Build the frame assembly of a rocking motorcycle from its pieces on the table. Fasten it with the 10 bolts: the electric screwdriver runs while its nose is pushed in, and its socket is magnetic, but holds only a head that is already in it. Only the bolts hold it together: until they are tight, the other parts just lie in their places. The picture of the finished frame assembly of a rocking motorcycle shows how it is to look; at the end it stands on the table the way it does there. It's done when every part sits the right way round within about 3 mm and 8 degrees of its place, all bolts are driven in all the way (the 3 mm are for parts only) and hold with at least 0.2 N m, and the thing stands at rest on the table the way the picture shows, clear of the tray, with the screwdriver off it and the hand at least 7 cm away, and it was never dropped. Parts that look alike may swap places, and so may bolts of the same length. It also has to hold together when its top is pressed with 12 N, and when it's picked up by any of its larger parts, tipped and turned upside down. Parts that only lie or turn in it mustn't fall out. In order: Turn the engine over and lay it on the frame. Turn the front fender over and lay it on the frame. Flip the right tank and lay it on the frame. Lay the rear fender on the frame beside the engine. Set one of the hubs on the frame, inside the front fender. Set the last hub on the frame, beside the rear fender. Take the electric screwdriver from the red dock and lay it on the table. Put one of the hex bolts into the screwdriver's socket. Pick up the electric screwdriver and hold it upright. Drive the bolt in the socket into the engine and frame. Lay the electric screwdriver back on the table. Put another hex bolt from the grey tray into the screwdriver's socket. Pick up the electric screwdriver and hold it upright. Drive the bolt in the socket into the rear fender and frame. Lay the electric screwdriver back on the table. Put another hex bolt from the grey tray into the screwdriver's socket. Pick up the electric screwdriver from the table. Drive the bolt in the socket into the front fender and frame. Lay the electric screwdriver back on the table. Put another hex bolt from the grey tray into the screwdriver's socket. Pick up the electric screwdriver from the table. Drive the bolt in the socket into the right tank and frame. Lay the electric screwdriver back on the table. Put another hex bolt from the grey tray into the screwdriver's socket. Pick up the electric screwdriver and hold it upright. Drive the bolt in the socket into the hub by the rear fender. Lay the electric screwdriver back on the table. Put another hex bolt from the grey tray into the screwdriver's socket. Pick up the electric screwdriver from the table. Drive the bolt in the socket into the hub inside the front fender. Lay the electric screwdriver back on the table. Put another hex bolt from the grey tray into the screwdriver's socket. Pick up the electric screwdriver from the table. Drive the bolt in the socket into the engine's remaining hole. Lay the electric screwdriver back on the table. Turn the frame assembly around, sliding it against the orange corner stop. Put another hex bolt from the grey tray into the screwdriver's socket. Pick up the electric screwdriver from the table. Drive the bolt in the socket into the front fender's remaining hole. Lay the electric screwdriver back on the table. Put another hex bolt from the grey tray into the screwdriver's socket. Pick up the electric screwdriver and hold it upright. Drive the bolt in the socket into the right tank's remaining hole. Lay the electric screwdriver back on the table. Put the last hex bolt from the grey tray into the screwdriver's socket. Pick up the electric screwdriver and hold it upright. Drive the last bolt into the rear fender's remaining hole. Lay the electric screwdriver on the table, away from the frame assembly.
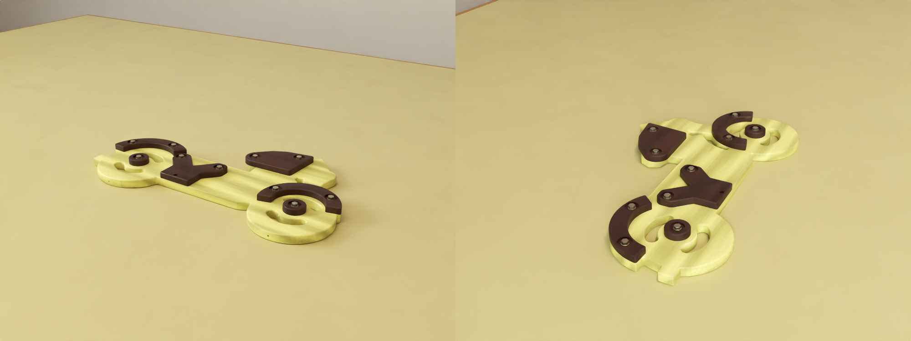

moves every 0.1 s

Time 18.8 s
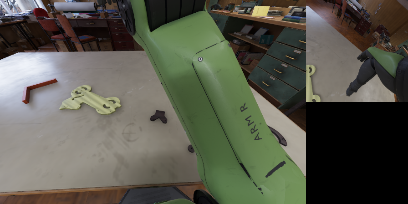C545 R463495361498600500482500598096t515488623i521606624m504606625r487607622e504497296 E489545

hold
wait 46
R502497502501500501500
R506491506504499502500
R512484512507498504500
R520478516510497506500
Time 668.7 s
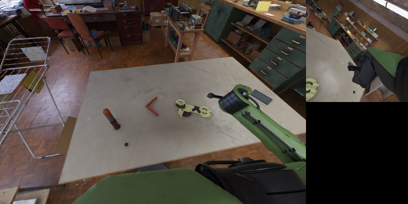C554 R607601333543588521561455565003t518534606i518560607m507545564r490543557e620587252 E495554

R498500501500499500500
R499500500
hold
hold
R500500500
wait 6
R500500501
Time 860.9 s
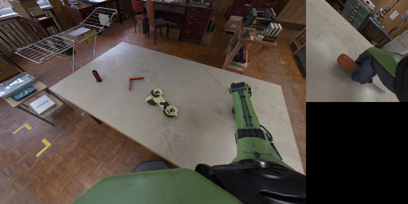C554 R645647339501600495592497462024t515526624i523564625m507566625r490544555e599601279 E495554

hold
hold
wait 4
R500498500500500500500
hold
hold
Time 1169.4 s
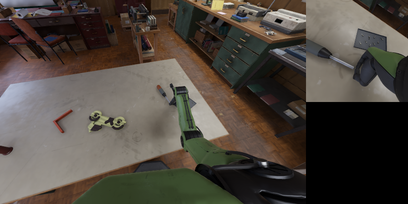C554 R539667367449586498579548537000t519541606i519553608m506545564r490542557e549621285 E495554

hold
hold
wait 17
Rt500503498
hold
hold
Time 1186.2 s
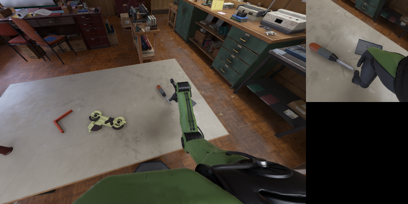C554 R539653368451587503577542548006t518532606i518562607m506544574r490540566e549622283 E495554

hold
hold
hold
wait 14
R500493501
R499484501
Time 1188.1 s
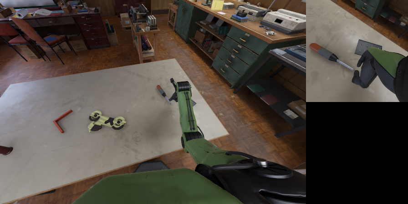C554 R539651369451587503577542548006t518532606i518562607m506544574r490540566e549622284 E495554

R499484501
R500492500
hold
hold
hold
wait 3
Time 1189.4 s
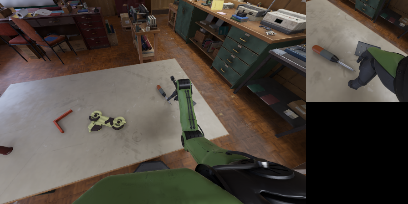C554 R539648369451587503577542548071t517501625i520597626m504576622r490540566e549621285 E495554

Rt498482499i506511499m502542511
Rt499491498i502505498m502519500
hold
hold
hold
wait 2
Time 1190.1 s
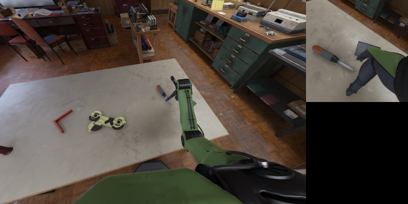C554 R539648369451587503577542548096t515488623i523602626m506606625r490540566e549621285 E495554

R498500500 B500500505
R493500502500498501500 B500500515
R486500504500496502500 B500500528
R479499506500495502500 B500500540
R476499506500494503500 B500500550
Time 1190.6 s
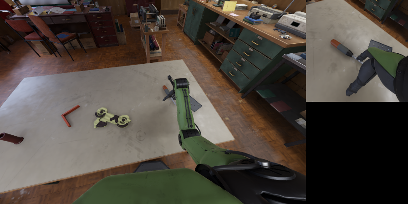C554 R532648370448585500573544552096t515488623i523602626m506606625r490540566e547620286 E495554

R477500505500494503500 B500500559
R479501504500495502500 B500500566
R481500504500495502500 B500500573
R483499503500496502500 B500500578
R486499502500497501500 B500500581
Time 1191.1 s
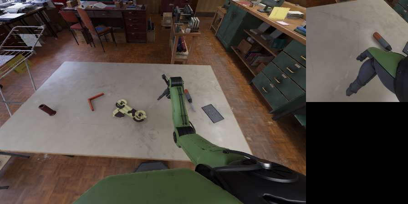C554 R522648372445583495566547558096t515488623i523602626m506606625r490540566e542618288 E495554

R490500501500497501500 B500500581
R495500501 B500500580
R499500500 B500500578
R503500499501501500500 B500500574
R507500499501502499500 B500500567
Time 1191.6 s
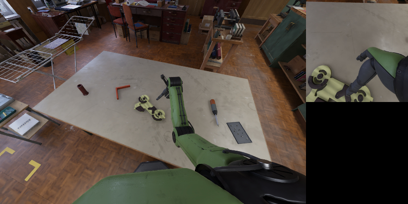C554 R521648372445583495565547560096t515488623i523602626m506606625r490540566e540618288 E495554

R511499498500503499500 B500500558
R515500497500504498500 B500500549
R518500496500505498500 B500500538
R521500495500505498500 B500500528
R523499495500506497500 B500500516
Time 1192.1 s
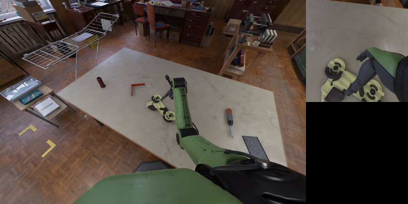C554 R530648371448585499571545554096t515488623i523602626m506606625r490540566e544620287 E495554

R523500494500506497500
R522500494500506497500
R517500495500504498500
R510500498500503499500
hold
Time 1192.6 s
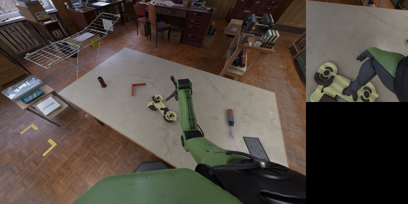C554 R538648369450587503577542548096t515488623i523602626m506606625r490540566e549621285 E495554

hold
hold
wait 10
R502501500t500510502i501498500m500495500
R511502499499502498500t500517502i501491500m500488500
R522505498498505497500m500488500
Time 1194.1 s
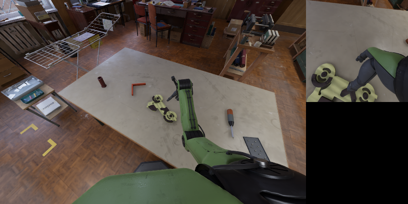C554 R542649369452588503578541546081t516500625i524594627m506597625r490540566e550621285 E495554

R534507496496508495500t499511500i500495498m500488500
R542508495495509494500t499509499i500493499m500488500
R547507494495509493500t500504499i500489499m500489500
R549506493496510493500t500504500i500495500m500495500
R550504491496510493500t500503500i500495500m500497500
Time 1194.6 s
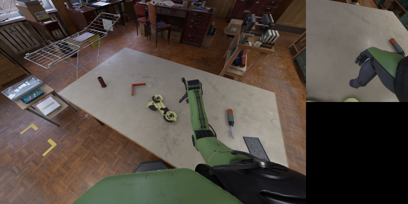C554 R564653366462593504589535529058t515510624i524584625m506583625r490540566e562619285 E495554

R550503490496510493500t500505500i500499500
R550502489496511493500t500507500i500497500m500497500r500500497
R549501488496511493500t500507500i500497500m500496500
R549500487496510493500t500498500i500499500m500499500r500500501
R549501486496510493500m500501500
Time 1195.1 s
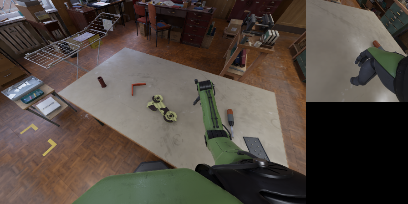C554 R590654361475597503596525510049t515516624i524580625m506580625r490540565e575616284 E495554

R549502485496511493500i500501500
R548502485497511493500
R547500484497510493500
R547499483498510493500
R547498482498511493500
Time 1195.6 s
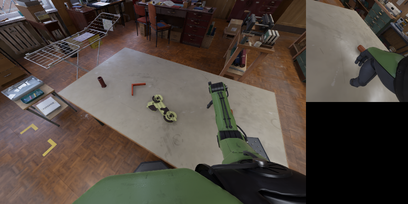C554 R615654353487599501599513490054t515513624i524581625m506581625r490540566e586611281 E495554

R547498481498511493500
R546496480498510493500
R545495479499510493500
R542494480499509493500
R537494482499508494500
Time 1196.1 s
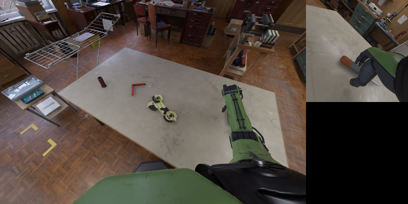C554 R639652343500600500596500472054t515513624i524581625m506581625r490540566e596605278 E495554

R528497486500506495500
R519501490500504497500
R509502494500502498500
hold
hold
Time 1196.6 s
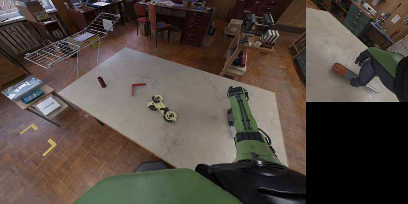C554 R646652340504600500594496467054t515513624i524581625m506581625r490540566e599603277 E495554

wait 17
R500500500
hold
hold
hold
R500501500
R500508500500500501500
R500517500501499502500
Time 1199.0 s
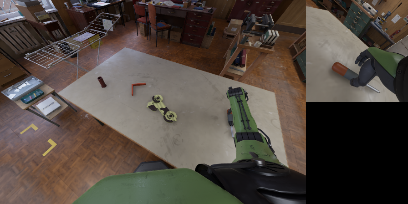C554 R646655340503600500594497467054t515513624i524581625m506581625r490540566e599603277 E495554

R500523501
R500524500502499502500
R499520500
R499514500501500501500
R500507500
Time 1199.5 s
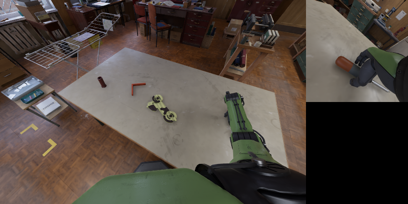C554 R645665340500600502595501468054t515513624i524581625m506581625r490540566e596605278 E495554

hold
R500500500
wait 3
Rt500502500i500499500m500499500
Rt500506500i500495500m500495500
hold
Rt500505500i500495500m500495500
Rt500504500i500495500m500495500
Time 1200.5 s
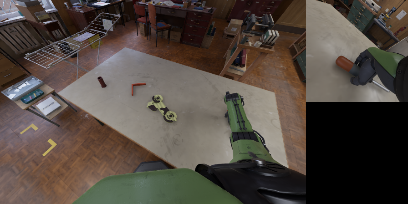C554 R646665340500600502595501468043t515518624i524576625m506576625r490540566e596605278 E495554

Rt500504500i500495500m500495500
Ri500495500m500495500
Rt500504500i500501500m500499500
Rt500504500i500501500m500501500
Rt500504500
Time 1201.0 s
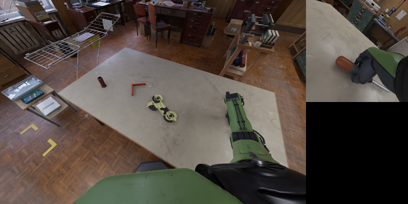C554 R646665340500600502595501468035t515523624i524572625m506572625r490540566e596605278 E495554

Rt500504500
Rt500504500
Rt500506499i500497500m500496499
Rt501516495i499491498m500491497r500500497
Rt503526490i498485496m499486495
Rt503528490i498485496m499485495r500500497
Rr500500497
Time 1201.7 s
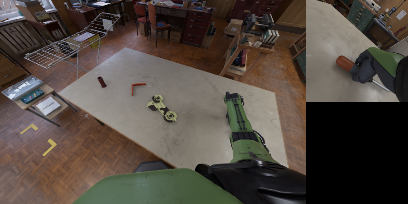C554 R645665340500600502595501468029t515528624i523571625m506571625r490540563e596605278 E495554

Rr500500497
Rr500500497
Rr500500497
Rt503528490
Rr500501498
Rr500501498
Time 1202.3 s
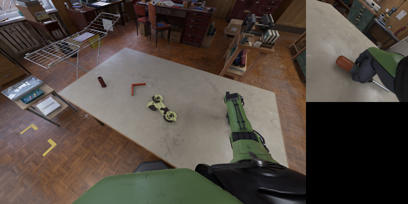C554 R646665340500600502595501468029t515527624i523571625m506571625r490541558e596605278 E495554

hold
Rr500501499
hold
Rr500501499
Rr499501499
hold
Rr500501500
hold
hold
hold
hold
hold
hold
hold
hold
hold
hold
Rt502528490
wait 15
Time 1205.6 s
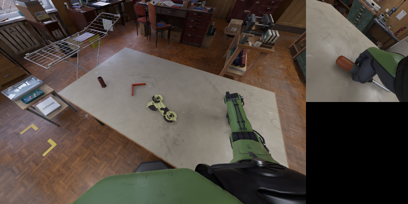C554 R646665340500600502595501468029t515527624i523571625m506571625r490543556e596605278 E495554

R501495501
R503485502500500498500
R508474505502501496500
R517466510506501494500
R524465516511501493500
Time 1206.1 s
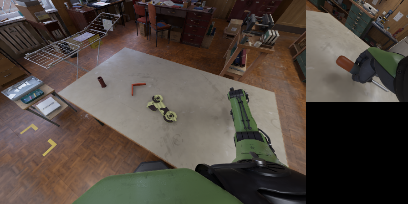C554 R651655343506600508594497467029t514528624i523571625m506571625r490543556e599603277 E495554

R526469520514500492500
R523474521516498492500
R519476521516496492500
R515476521517495492500
R510477521516494493500t504528490
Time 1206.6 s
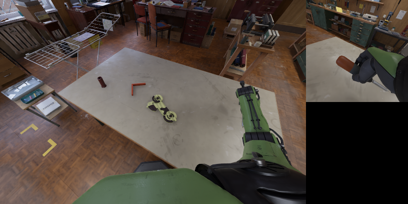C554 R662642355518591537595493471029t514528624i523571625m506571625r490543556e604599275 E495554

R505479520516492493500
R501481519515491494500
R496483518514490494500
R492484515513488495500
R489487512512487495500
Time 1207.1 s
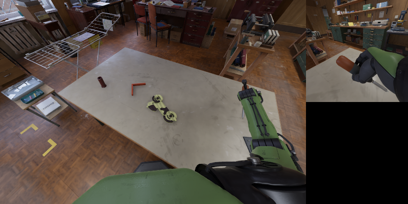C554 R660633365517577561598489486029t514528624i523571625m506571625r490543556e608598269 E495554

R486489509511486496500
R484490507511485496500
R483491504510484497500
R483492502509484497500
R484494501508483498500
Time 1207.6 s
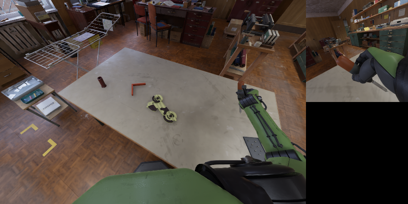C554 R652628368502564577598483512029t514528624i523571625m506571625r490543556e614595258 E495554

R485495500507483500500
R485495498507483501500
R487495497507483503500
R490494495507484505500
R493493495507485507500
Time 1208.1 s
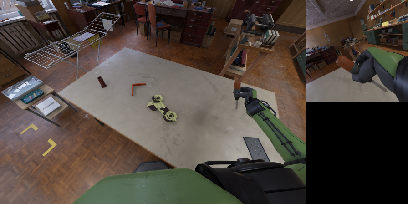C554 R645625367475553581591485538029t514528624i523571625m506571625r490543556e619588251 E495554

R495492494508485508500
R497492494508486510500
R499492494508488511500
R498492494509490512500
R496493494509490513500
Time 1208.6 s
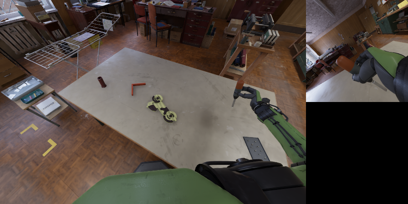C554 R643621364448533579583495556029t514528624i523571625m506571625r490543556e621585250 E495554

R493495493509491513500
R490497492509491513500t505528490
R487498490509490513500
R484500487508489513500
R483504484507489512500
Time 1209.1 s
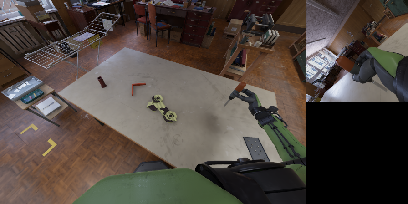C554 R637620359430507571571504570029t514528624i523571625m506571625r490543556e618590251 E495554

R482513483505492512500
R484520484503495511500
R489521488502499507500
R494516493501500503500
R496508497
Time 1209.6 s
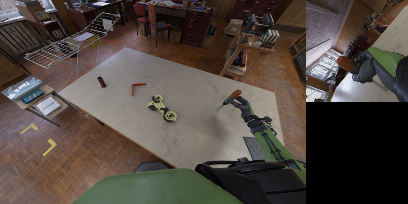C554 R631629352426494567566510574028t514528624i523571625m506571625r490543556e613598250 E495554

hold
R499499500500500500500
hold
hold
Rt505528490
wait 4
Rt506528490
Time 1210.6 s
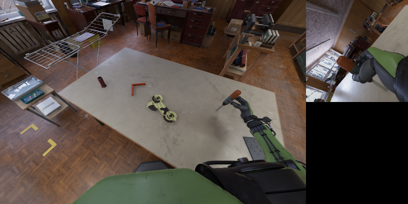C554 R631629352426494567566510574028t514528624i523571625m506571625r490543556e613599250 E495554

hold
hold
hold
hold
Rt504528489
hold
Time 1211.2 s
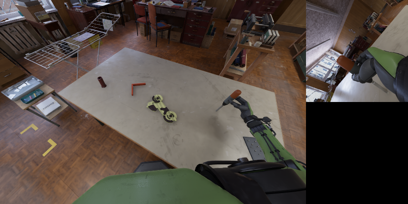C554 R631629352426494567566510574028t515528624i523571625m506571625r490543556e613599250 E495554

hold
hold
Rt504527490
hold
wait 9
R500500500
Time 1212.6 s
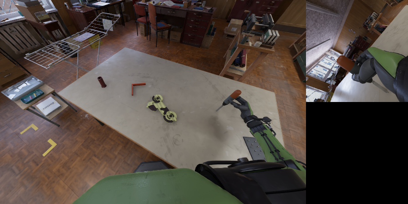C554 R631629352426494567566510574028t515528624i523571625m506571625r490543556e613599250 E495554

R501502500500501500500
R501503500500502500500
R500502500t503527490
R500501500t502520494i499490498m500490497
Rt501506499i500497500m500497500
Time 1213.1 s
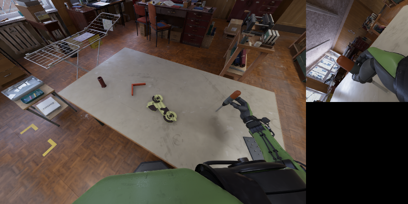C554 R631631353427494568567510573029t515528624i523571625m506571625r490543556e612600251 E495554

Rt500499500i500501500m500501500
Rt500498500i500502500m500502500
hold
hold
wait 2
R499500500499500500500
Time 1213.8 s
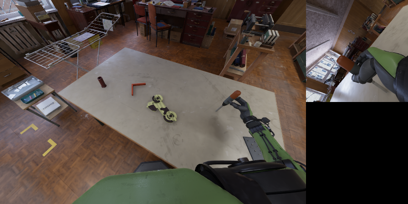C554 R631631353427494568567510573034t515525624i523574625m506574626r490543556e612600251 E495554

R499500501497500498500
R498499502496501497500
R498499502496501496500
R498500501496500496500
R498500501495501496500
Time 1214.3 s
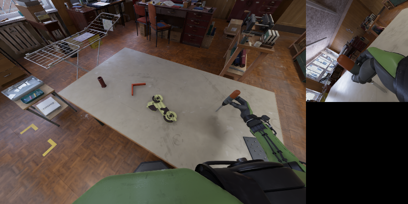C554 R631631353427502569569511572034t515525624i523574625m506574626r490543556e614597248 E495554

R498500502495501496500
R498500502495501496500
R498500501495501496500
R498500501496501496500
R498500502496501496500
